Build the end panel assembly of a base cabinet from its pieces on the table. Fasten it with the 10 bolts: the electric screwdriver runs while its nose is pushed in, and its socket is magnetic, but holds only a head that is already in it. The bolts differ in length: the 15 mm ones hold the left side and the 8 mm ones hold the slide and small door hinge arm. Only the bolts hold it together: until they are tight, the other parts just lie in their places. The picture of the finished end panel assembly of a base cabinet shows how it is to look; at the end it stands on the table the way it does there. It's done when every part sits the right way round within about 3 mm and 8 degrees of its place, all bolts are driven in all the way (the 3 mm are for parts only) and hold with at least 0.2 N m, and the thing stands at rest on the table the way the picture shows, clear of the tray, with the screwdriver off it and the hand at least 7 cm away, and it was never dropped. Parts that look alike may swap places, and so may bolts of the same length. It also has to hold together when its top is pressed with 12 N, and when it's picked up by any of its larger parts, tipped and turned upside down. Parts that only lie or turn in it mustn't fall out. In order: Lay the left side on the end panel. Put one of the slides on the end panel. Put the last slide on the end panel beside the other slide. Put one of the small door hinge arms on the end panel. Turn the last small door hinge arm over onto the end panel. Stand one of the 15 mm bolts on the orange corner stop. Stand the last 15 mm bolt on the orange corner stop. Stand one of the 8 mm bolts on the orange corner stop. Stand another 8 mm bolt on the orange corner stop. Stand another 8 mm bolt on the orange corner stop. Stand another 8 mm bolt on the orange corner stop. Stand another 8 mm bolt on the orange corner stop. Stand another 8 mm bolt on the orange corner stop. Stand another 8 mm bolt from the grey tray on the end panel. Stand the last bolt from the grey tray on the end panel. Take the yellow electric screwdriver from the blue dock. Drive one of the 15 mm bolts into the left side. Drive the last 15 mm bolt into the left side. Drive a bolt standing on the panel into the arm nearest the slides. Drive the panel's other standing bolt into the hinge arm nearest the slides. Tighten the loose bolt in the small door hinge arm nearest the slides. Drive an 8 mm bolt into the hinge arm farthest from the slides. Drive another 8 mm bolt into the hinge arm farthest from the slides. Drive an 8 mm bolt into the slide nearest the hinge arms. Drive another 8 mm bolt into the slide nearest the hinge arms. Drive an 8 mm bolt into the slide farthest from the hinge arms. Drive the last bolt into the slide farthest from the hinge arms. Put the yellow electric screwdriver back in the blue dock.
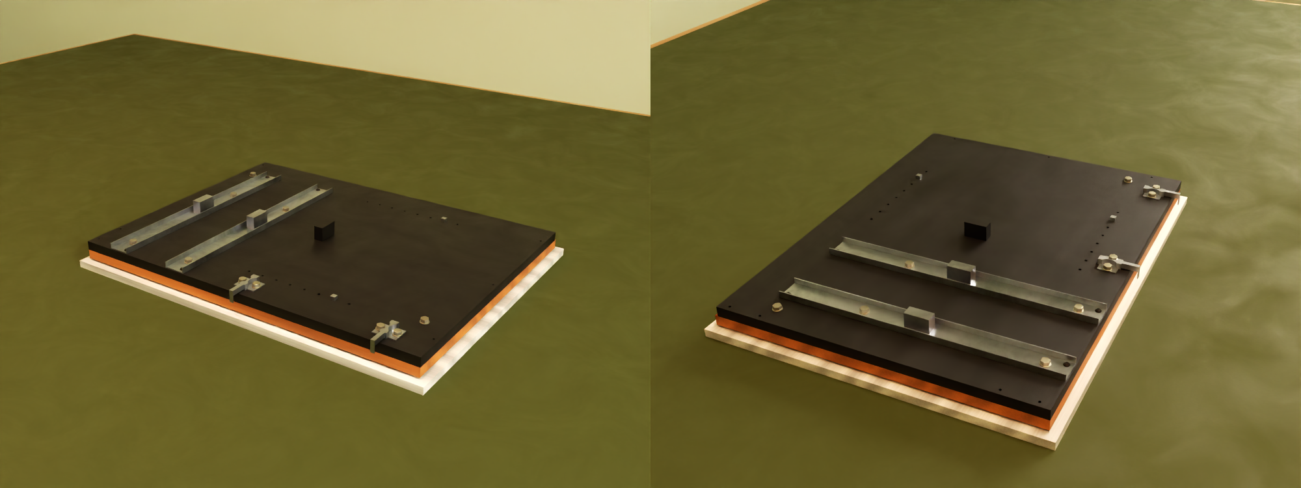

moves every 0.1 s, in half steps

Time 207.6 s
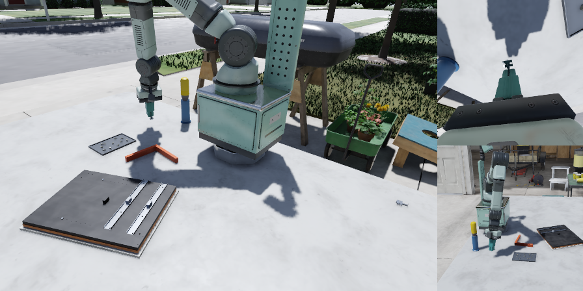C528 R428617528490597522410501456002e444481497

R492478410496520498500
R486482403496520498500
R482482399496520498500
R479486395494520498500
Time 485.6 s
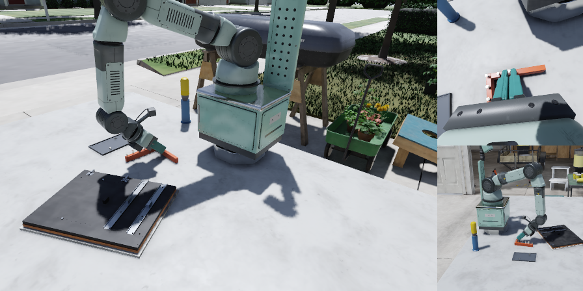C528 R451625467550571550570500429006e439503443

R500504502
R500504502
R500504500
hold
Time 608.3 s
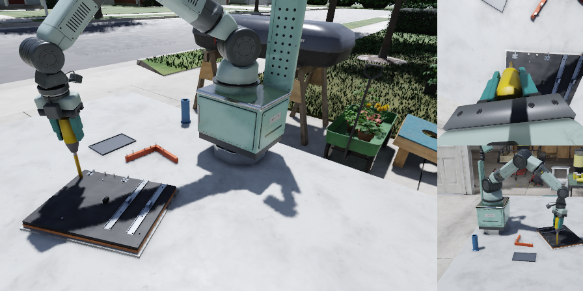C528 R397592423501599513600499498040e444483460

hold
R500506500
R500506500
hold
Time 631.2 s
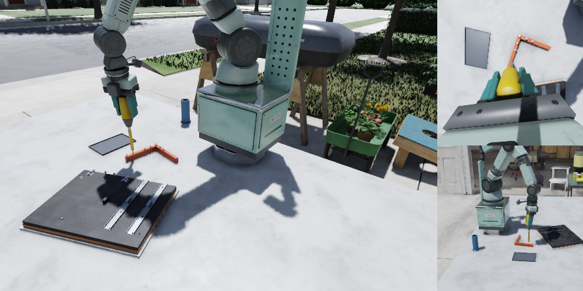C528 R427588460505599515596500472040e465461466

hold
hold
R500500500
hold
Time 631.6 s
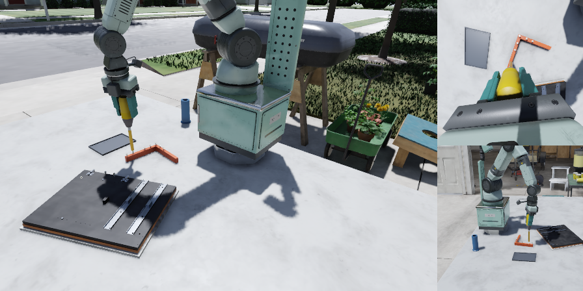C528 R427589460505599515596500472040e465461466

hold
hold
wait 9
R498496500
R500490500
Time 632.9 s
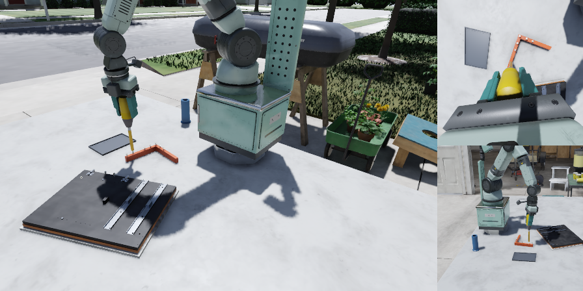C528 R427588460505599515596500472040e465461466

R500486500
R502478498
R500470494
R503464478
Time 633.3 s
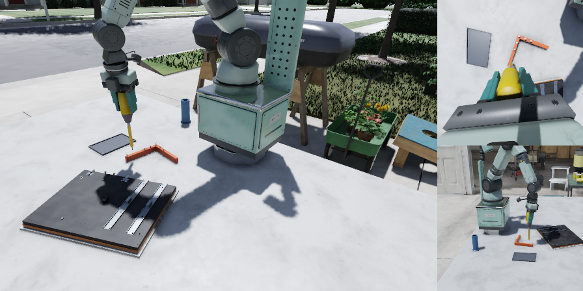C528 R427583459504599515596500472040e468459467

R506464460
R511468440
R515472425
R526476411
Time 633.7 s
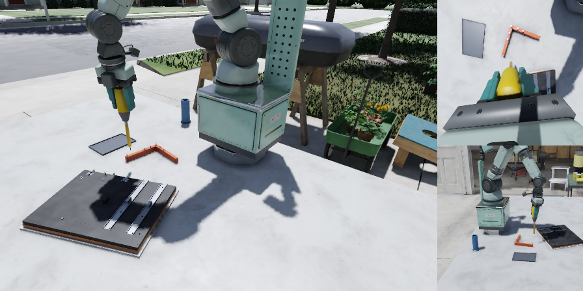C528 R430577445505599515596500472040e473457463

R532480405
R536484403498500500500
R538488400
R536492401
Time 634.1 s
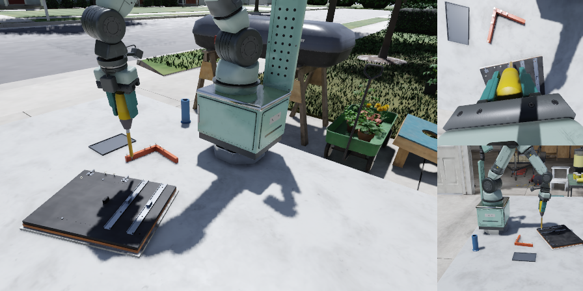C528 R438574424504599515596500472040e476457456

R534496399
R532500401
R531502395
R527504397
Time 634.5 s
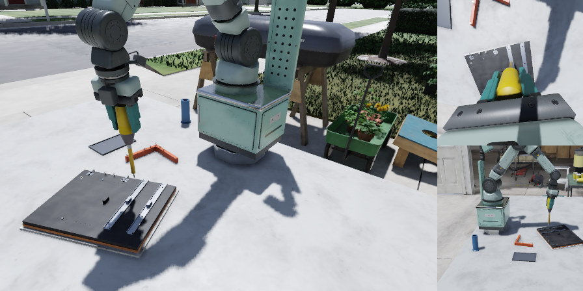C528 R444574405504599515596500472040e477461445

R526506403498500500500
R526510407
R528516405
R526518411
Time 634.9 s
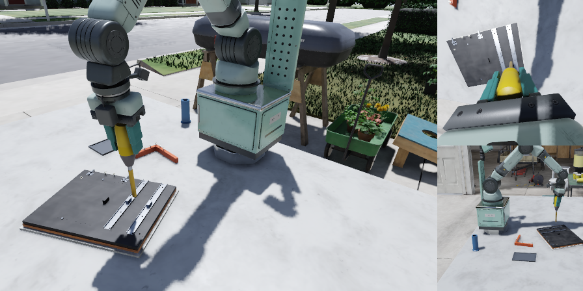C528 R450578382504599515596500472040e477469433

R526520415
R519522435
R514524453
R507524474
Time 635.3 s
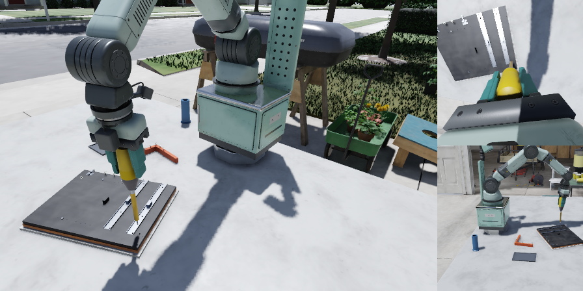C528 R454583369504599514596500472040e477477423

R502520492
R500514498
R500510500
hold
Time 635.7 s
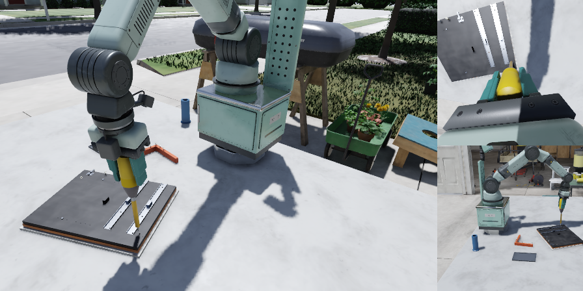C528 R454586368504599514596500472040e477480421

hold
hold
R500498500
hold
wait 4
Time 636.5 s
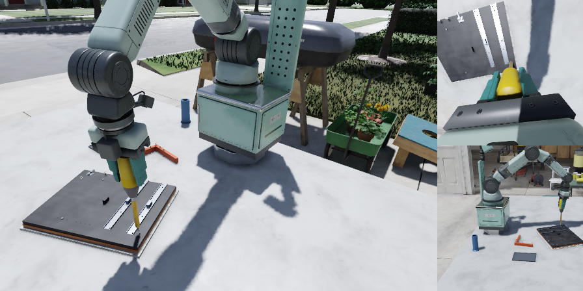C528 R454586368504599514596500472040e477480421

hold
hold
hold
hold
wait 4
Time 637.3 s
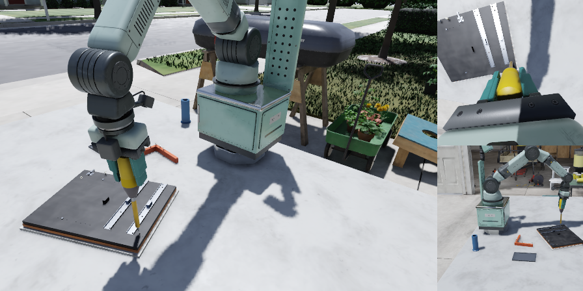C528 R454586368504599514596500472040e477480421

hold
hold
hold
hold
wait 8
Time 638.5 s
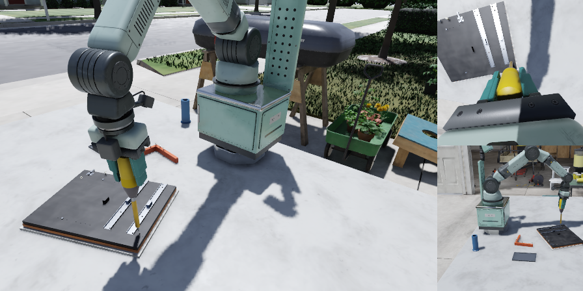C528 R454586368504599514596500472040e477480421

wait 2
R500500500
R502504500498500500500
R504506500
hold
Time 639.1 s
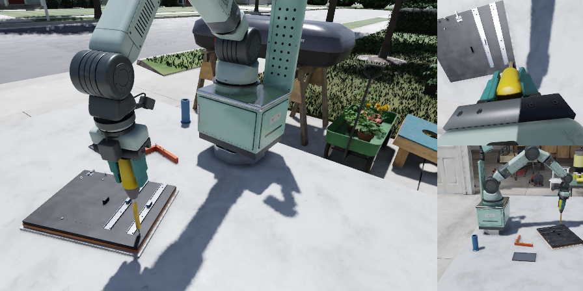C528 R454587368504599513596500472040e477480421

hold
hold
hold
hold
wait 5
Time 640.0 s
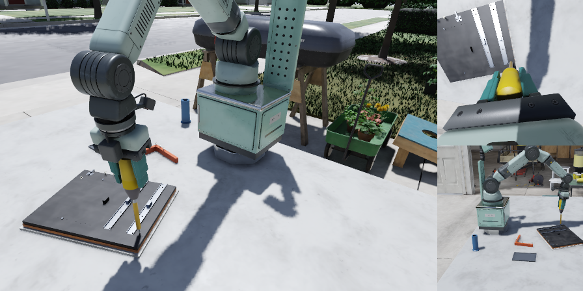C528 R455587368504599513596500472040e477480421

R502498502498500502500
hold
hold
hold
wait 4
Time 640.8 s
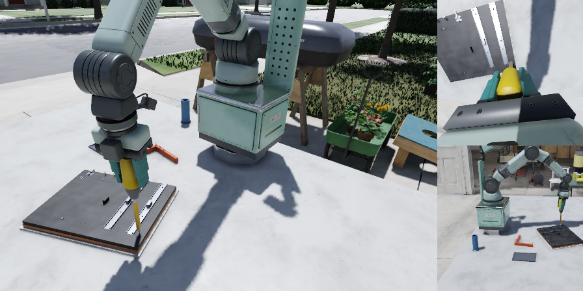C528 R455587369503599512596500472040e477479421

hold
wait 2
R500500500
hold
R500502500
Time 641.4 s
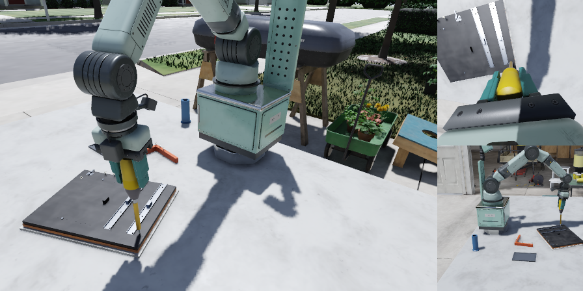C528 R455588369503599512596500472040e477479421

R500502500
R500502500
R500502500
hold
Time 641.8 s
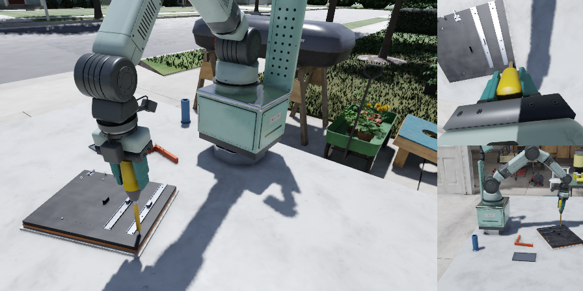C528 R455589369503599512596500472040e477480421

hold
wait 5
R500500500
R500502500
R500504500
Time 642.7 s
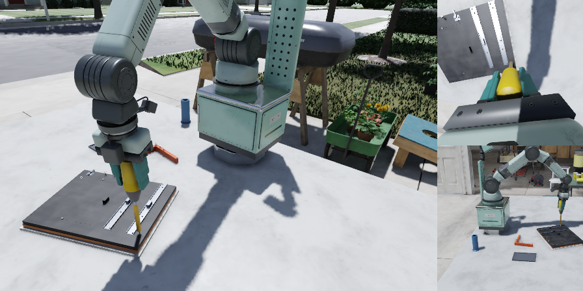C528 R455589369503599512596500472040e477480421

R500506500
R500506500
R500506500
R500504500
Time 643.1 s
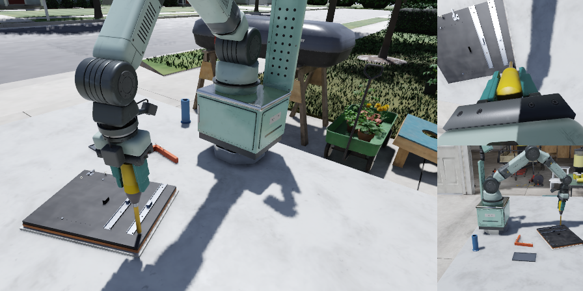C528 R455590369504599512596500472040e477480420

R500508500
R500510500
hold
hold
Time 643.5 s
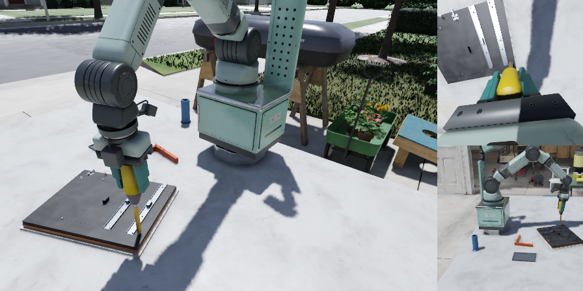C528 R455591368504599513596500472040e477481420

hold
hold
hold
R500508502
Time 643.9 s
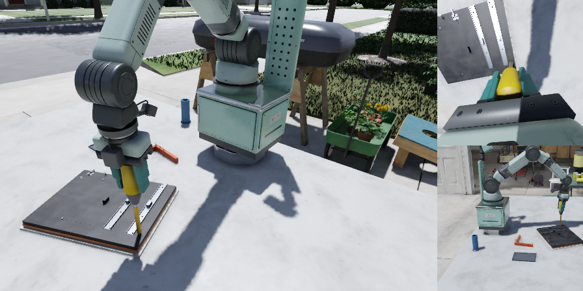C528 R455591368504599513596500472040e477481420

hold
hold
hold
hold
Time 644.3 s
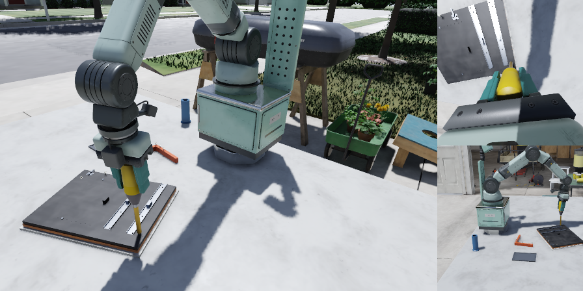C528 R455591369504599512596500472040e476481420

hold
hold
hold
hold
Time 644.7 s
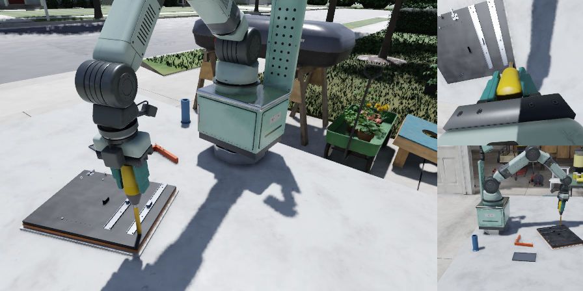C528 R455591369504599512596500472040e476481420

hold
hold
hold
R500506500
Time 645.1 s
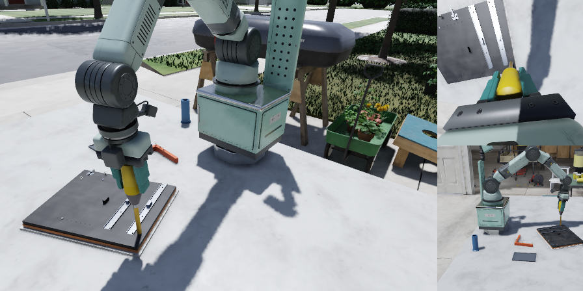C528 R455591369504599512596500472040e476481420

hold
hold
R500506502
hold
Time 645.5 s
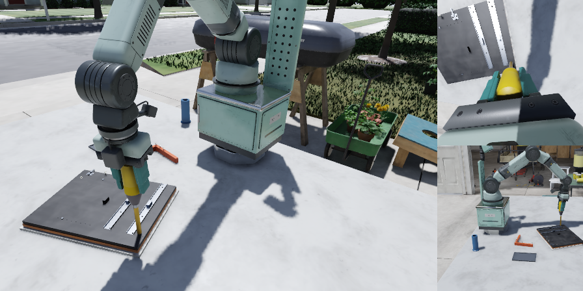C528 R455592368504599513596500472040e476481420

hold
R500506500
hold
hold
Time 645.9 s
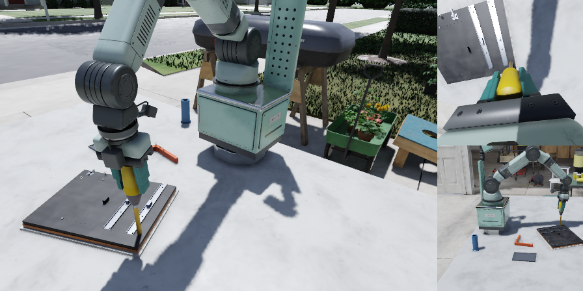C528 R455592368504599513596500472040e476481420

R500506502
hold
hold
R500506500
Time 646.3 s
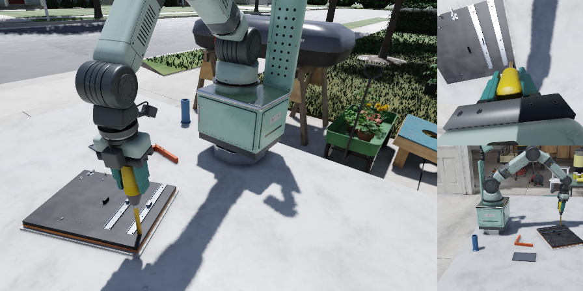C528 R455592369504599512596500472040e476481420

hold
hold
R500506502
hold
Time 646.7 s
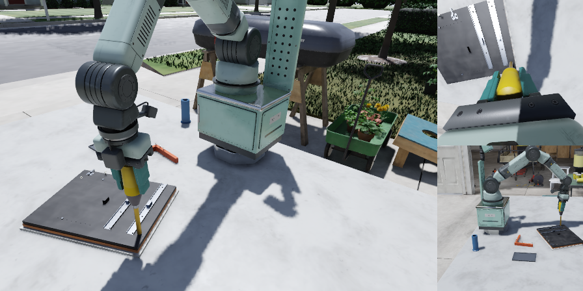C528 R455592369504599512596500472040e476481420

hold
hold
R500506500
hold
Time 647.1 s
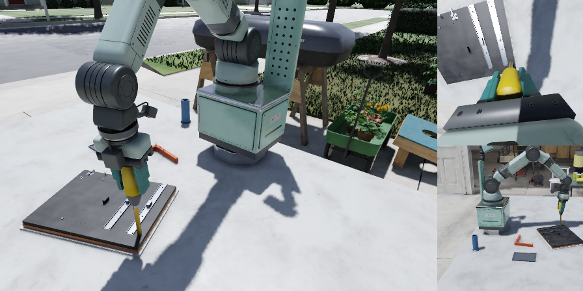C528 R455592368504599512596500472040e476481420

hold
R500506502
hold
hold
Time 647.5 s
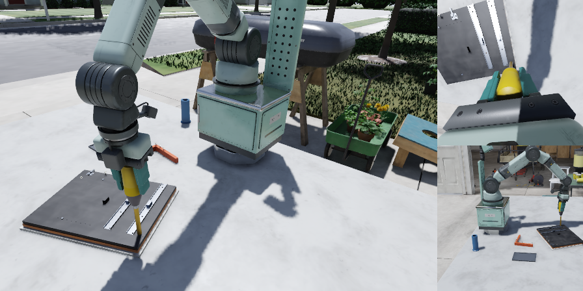C528 R455592369504599512596500472040e476481420

hold
R500506500
hold
hold
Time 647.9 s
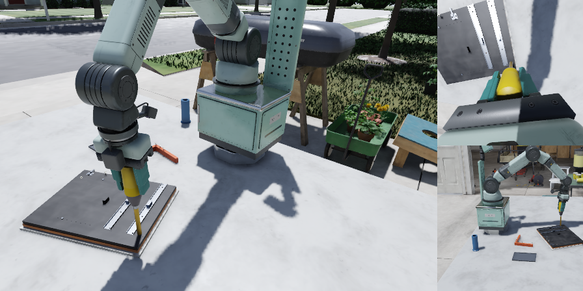C528 R455592368504599513596500472040e476482419

R500506502
hold
hold
hold
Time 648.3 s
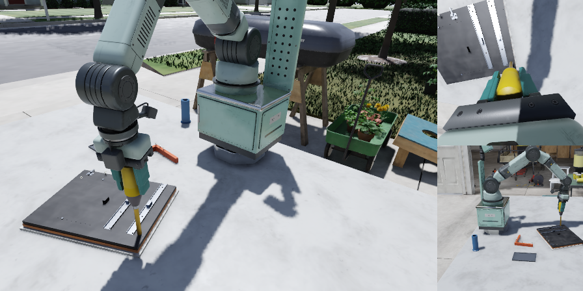C528 R455592368504599513596500473040e476482420

hold
hold
hold
R500506500
hold
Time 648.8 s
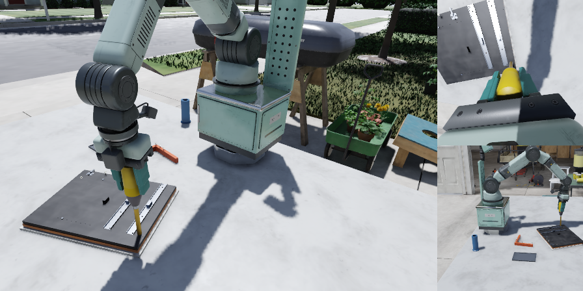C528 R455592368504599512596500472040e476482419

hold
R500506502
hold
hold
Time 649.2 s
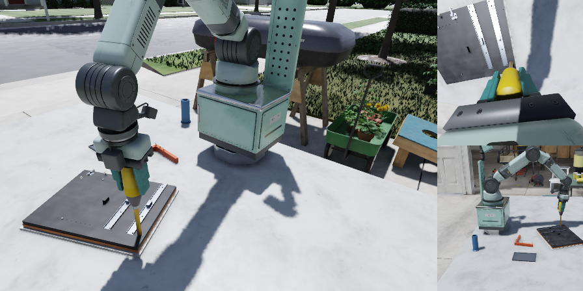C528 R455593368504599512596500472040e476482419

hold
R500508502
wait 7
Re521502487
hold
hold
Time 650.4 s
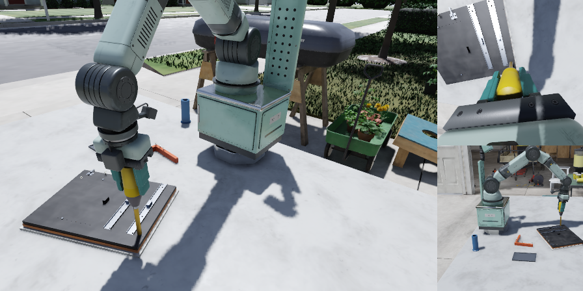C528 R455593369504599512596500472040e479481418

R500506500
R500502500
R500500500
R500496502
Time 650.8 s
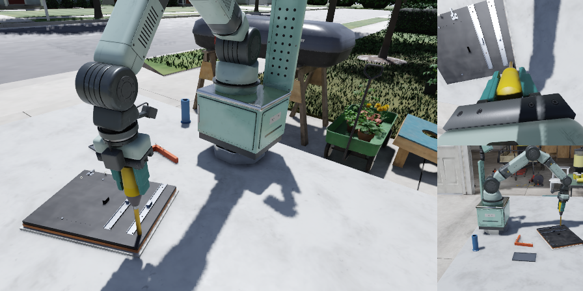C528 R455592368504599513596500472040e479481418

R500488502
R498476504
R491462512500502500500
R485460525500504500500
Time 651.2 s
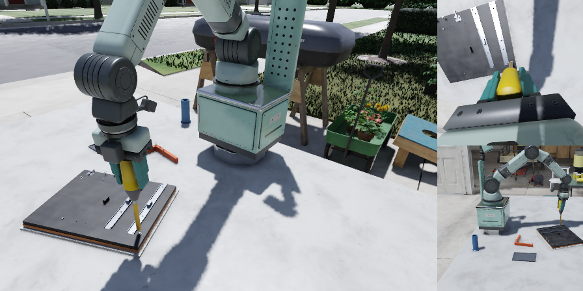C528 R454588370503599512596500472040e479478420

R476464541502506500500
R465468557502508500500
R455474570500510500500
R448480580500512500500
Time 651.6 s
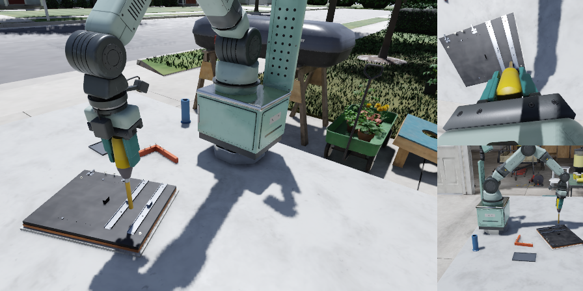C528 R447581381504599512594500466040e478472429

R444486588502514500500
R448494586502512498500
R448496588500512500500
R448498588500512500500
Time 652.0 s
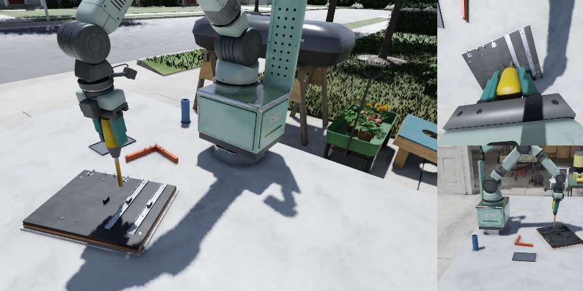C528 R436580400506599512591500457040e473467438

R446500588502512500500
R450508582502512500500
R455516574500512500500
R463520558500510500500
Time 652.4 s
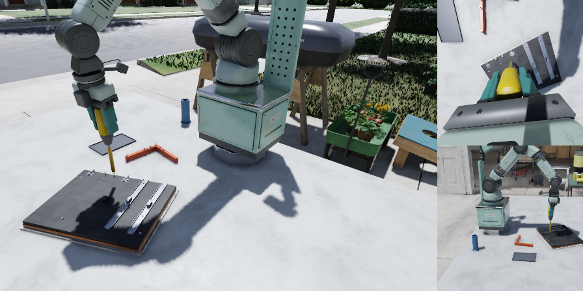C528 R426581416507599512587500450040e468466446

R472518543
R483512525500502500500
R493506512500502500500
R498502504
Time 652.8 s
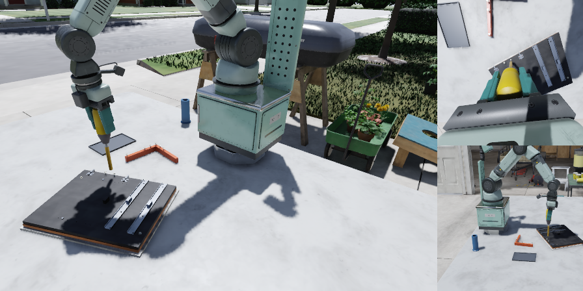C528 R421585424508599512585500447040e465468448

hold
hold
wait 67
R504506504
R506518506
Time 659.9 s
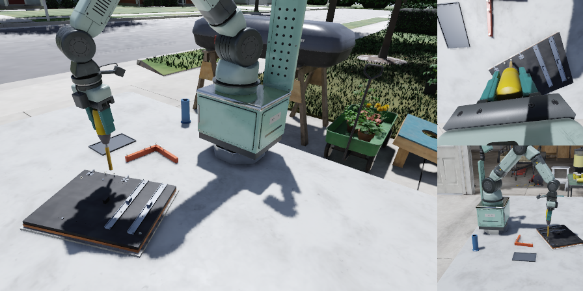C528 R421586425508599512585500447040e464468448

R506520508500498500500
R504508504
hold
hold
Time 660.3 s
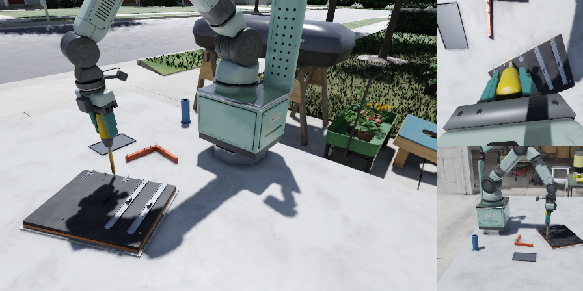C528 R422589426507599512585500447040e463469447

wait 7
R500500500
hold
hold
R500500500
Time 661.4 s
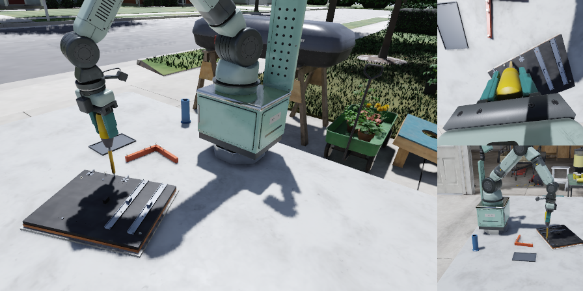C528 R422589426507599512585500447040e463469447

hold
R500500500
hold
R500500500
hold
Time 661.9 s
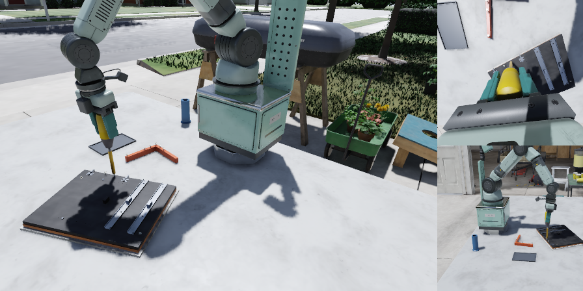C528 R422589426507599512585500447040e463469447

R500500500
R500500500
hold
R500500500
